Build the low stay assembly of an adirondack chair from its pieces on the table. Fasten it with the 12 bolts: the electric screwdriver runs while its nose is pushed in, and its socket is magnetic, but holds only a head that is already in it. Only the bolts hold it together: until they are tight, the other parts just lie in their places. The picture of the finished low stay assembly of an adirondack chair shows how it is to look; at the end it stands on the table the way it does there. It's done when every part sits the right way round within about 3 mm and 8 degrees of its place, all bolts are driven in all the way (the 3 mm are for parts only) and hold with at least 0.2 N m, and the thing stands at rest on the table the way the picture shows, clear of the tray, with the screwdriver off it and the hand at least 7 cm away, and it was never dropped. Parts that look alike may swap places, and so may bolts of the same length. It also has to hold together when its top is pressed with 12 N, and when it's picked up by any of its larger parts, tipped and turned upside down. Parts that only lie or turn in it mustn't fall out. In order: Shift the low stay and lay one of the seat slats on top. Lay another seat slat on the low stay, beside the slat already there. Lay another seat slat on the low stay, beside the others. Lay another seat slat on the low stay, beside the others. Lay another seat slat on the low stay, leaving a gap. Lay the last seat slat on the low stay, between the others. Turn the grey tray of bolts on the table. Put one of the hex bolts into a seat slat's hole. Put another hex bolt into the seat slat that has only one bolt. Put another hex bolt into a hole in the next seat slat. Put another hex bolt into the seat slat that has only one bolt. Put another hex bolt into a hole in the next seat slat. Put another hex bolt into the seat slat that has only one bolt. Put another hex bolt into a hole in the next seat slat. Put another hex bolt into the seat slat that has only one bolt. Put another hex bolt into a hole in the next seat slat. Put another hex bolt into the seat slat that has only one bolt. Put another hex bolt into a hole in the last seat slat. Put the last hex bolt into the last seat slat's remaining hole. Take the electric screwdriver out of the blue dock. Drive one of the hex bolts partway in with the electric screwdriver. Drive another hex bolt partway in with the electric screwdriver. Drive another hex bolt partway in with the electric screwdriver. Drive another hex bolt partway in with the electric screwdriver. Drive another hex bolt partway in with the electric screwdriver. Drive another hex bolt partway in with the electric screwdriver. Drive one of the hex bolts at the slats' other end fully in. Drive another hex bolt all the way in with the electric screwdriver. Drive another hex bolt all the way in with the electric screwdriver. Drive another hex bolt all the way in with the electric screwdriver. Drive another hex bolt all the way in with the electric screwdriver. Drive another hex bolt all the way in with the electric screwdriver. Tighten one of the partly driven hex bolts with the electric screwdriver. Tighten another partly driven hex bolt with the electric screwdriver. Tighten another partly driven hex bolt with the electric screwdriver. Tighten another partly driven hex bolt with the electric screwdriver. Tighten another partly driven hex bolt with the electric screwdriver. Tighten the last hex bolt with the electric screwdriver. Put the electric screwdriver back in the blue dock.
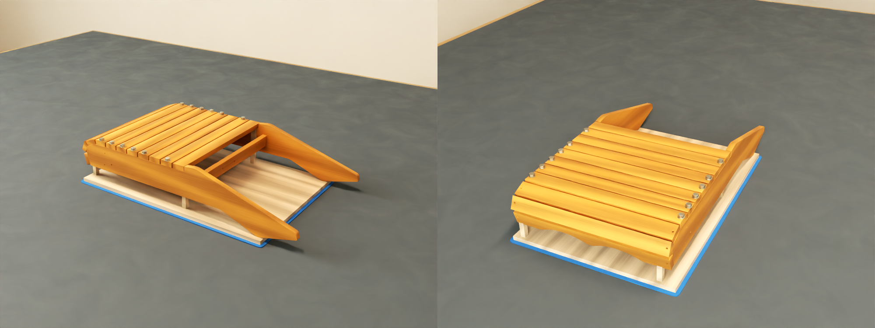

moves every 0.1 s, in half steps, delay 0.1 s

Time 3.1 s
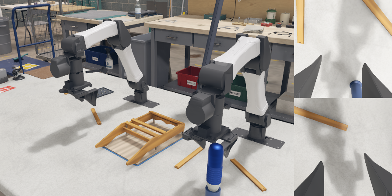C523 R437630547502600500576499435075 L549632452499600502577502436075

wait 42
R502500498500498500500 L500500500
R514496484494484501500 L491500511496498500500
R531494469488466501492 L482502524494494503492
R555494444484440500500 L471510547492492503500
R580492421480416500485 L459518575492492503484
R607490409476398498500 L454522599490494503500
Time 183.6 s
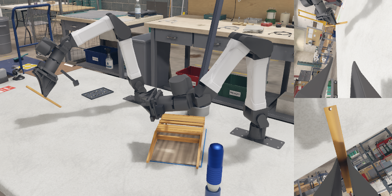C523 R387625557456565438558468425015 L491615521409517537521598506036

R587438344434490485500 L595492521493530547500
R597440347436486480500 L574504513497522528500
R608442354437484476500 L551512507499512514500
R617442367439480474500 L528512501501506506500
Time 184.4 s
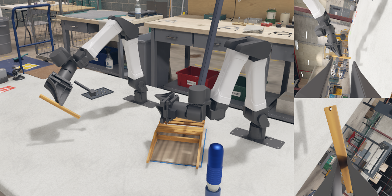C523 R419621519481536409551424459015 L504616522412500548501600502036

R660440437452466463500 L508510499504502496500
R668440455456462460500
R672442468460460458500
R673442484463458457500
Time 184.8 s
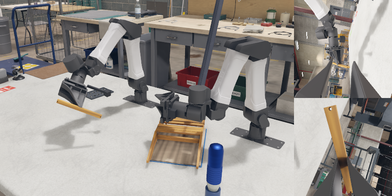C523 R438619512498524403542412477015 L504616522412500548501600502036

R675442498465456457500
R677444516469452457500
R678448532474450458500
R676452546480450458500
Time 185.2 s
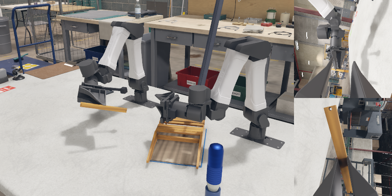C523 R461617511520512403525403493015 L504616522412500548501600502036

R669456557484450461500
R651462559486454465500
R624470556491460473500
R589480545494472481500 L506512497
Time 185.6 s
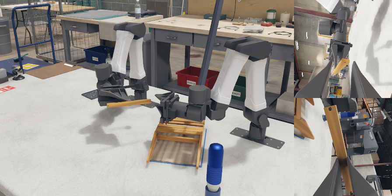C523 R484616517542503409507400500015 L504616522412500548501600502036

R558490532497482488500
R532494521
R519494512498494496500
hold
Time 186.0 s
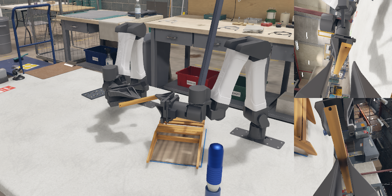C523 R491615521549500413501400501015 L504616522412500548501600502036

hold
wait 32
L498508498
L482504500502502498500
L466500501500504500500
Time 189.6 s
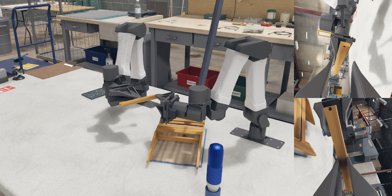C523 R492615521549499413500400501015 L504616522412500548501600502036

L456496500498504500500
L454492501
L462494504498504500500
L470502505498504498500
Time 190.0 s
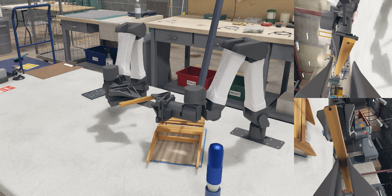C523 R492615521549499413500400501015 L500615522413499549500600502036

L474508503
L478508500500502498500
hold
hold
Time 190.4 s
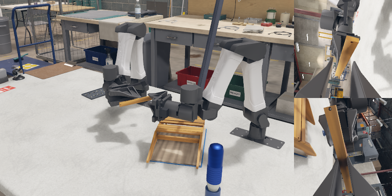C523 R492615521549499413500400501015 L497615522413499550500600502036

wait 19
L492500505
L509498505498500502500
L529494507498498504500
L537494506500496502500
L539496506
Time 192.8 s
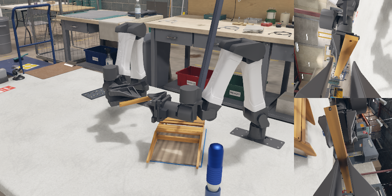C523 R492615521549499413500400501015 L497615522413499550500600502036

L517492506500500502500
L489492509498506504500
L477494508498508502500
L471494507
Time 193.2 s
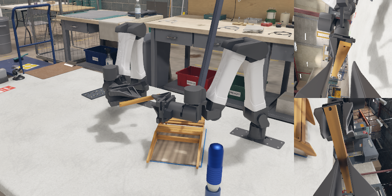C523 R492615521549499413500400501015 L501616523413501550502600502036

L470496505498506502500
L479502508498506500500
L485506508
hold
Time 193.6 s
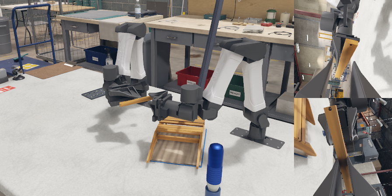C523 R492615521549499413500400501015 L498615523414499551499600501036

hold
hold
hold
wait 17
L494506505500504498474
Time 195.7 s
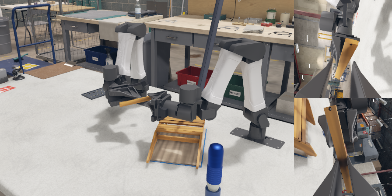C523 R492615521549499413500400501015 L497615523414499551500600501036

hold
hold
hold
hold
L494504505500504500494
L494504505500504500504
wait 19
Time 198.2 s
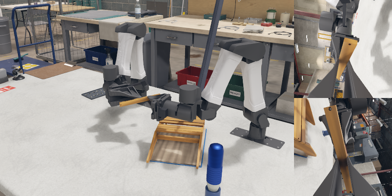C523 R492615521549499413500400501015 L497615523414499552500600501015

hold
hold
hold
hold
hold
hold
hold
hold
hold
hold
hold
hold
hold
hold
hold
L494504505
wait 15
R509496507498496500515
hold
hold
hold
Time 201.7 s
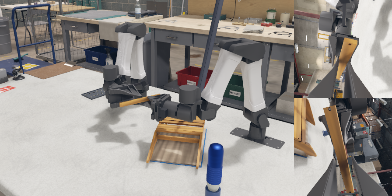C523 R492615521549499413500400501030 L497615523414499552500600502015

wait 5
R504494516
R499492528496496500500 L496502504
R490492539494496505500 L508504499496502498500
R479494550495498509500 L519510492492498497500
R458504546497506510500 L518522482479492494500
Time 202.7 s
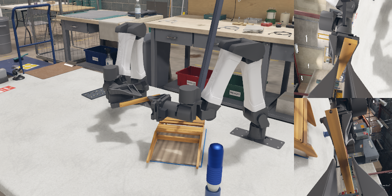C523 R491615522550499413500400501030 L497615523414499552500600501015

R442516538503514514503 L514534478467486489500
R415524517508528521500 L504536478449484489500
R393528499511540527495 L492536481433484489500
R378530490514546535500 L492542485422490486500
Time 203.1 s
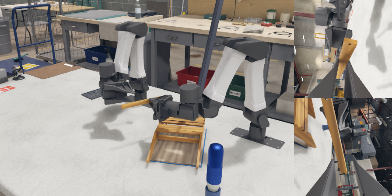C523 R483615527544501410505400502033 L499617522413506549502600492015

R366528484516550541500 L498542484414494483500
R358528490521552544500 L513538489410502481500
R358528502525550546500 L533538489409508477500
R362532522531548543500 L551538487411512475500
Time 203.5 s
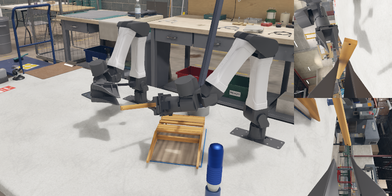C523 R467619526523511403519402494028 L498621520412524540507592460015

R363534536535544543497 L565538483413518473500
R368534550538542542507 L576536480415522471500
R376534563542538542500 L584532477417526470500
R383532574546534542500 L594528474419532470500
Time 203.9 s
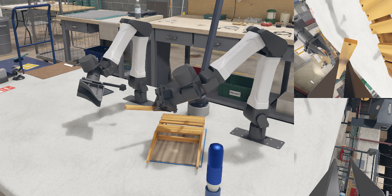C523 R448622529499524403533408477025 L503624520417545532511570430015

R392530587550530539500 L602524474421536470500
R400530601554526539500 L608522471423540470500
R409530614558522534497 L610518471425544470500
R420530627562518532507 L612516471427548469500
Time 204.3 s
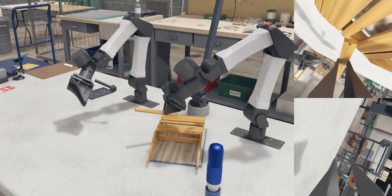C523 R432625538479540411542421455025 L515628517427563525506542410015

R431528636565516528500 L613514468430550469500
R443528647569510525500 L613520468439550470500
R456530655572506519500 L610526471447546471500
R466536662574500513500 L586524475458538478500
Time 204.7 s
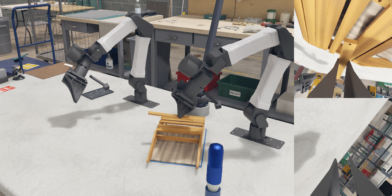C523 R420629554464556426545440433022 L528631514440578518491515402015

R479542667575496504497 L561522484468528485500
R495542671574492498500 L537524492481518490500
R510542674576488492500 L520520498489508495500
R526538678575482486500
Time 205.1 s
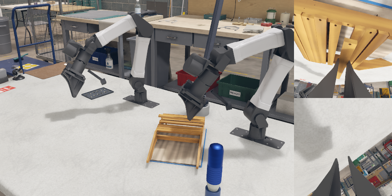C523 R414632574458573446545465418019 L537633512447584513477500403015

R540532679573478485500
R552526678568472479500
R562524675566470475497
R571520668561464470500 L504504500498502502500
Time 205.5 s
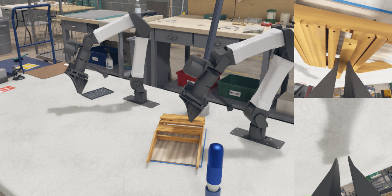C523 R417637597463588469547489413019 L538634512449585512476500403015

R579518659557462464496
R589520648550458457506
R600524637543458453500
R596522615536462454500
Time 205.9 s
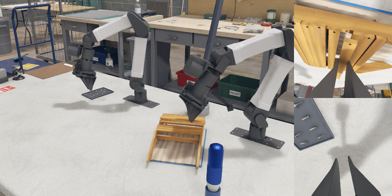C523 R426640618478597488556503417019 L538634512449585512476500403015

R588520592526468459500
R571520561517478466500
R550518537508488475500 L500502498
hold
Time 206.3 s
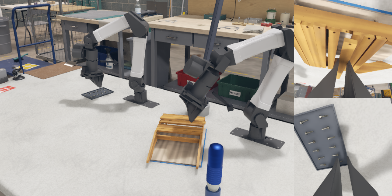C523 R436642632494600500566504425015 L538634512449585512476500403015

hold
hold
hold
R517510506501500492500
hold
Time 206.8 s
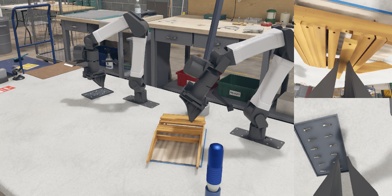C523 R438643634497600501568502427015 L538634512449585512476500403015

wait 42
R513510505 L500502500
R504520504502500496500 L496510504500500500500
R494534505504498500500 L495520511504500498500
R492550503504500500500 L493524513
R490564501 L493528513506500495500
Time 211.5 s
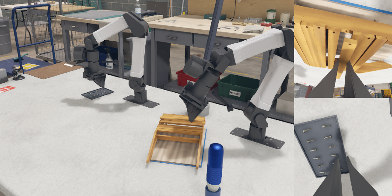C523 R438644634498600501568502427015 L538634512449585512476500403015

R492566501 L493528515
R496560498502502500500 L495522513
R498550498 L495518513504500498500
R502538498502502500500 L497518512
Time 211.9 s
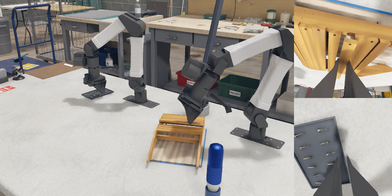C523 R439652634499600501568501427015 L537637513450586513476501403015

R504528498502502498500
R506522497 L501516508
R506516497502500496500
hold
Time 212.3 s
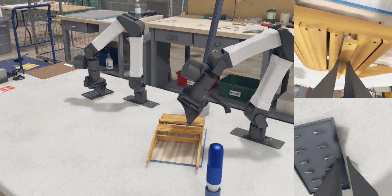C523 R439655634499600501568502427015 L536637513450586513476501403015

hold
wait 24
R508512497500500496494 L499510506
L488498505500498500500
R510512495 L476488504498498504500
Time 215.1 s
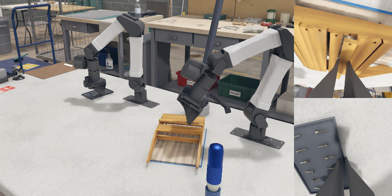C523 R438655634498600502568503427008 L537637513450586513476501403015

L469484509
R510512495499502494492 L463478510
L463476510
L471480507499500508500
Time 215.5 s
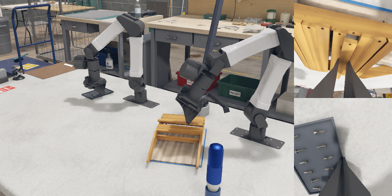C523 R439655634499600501568502427002 L535637515451586514476502403015

L490490501501500506500
R504510498 L504498496501502506500
R496506500502506500500 L509500493
R488500501504510502500 L511502493
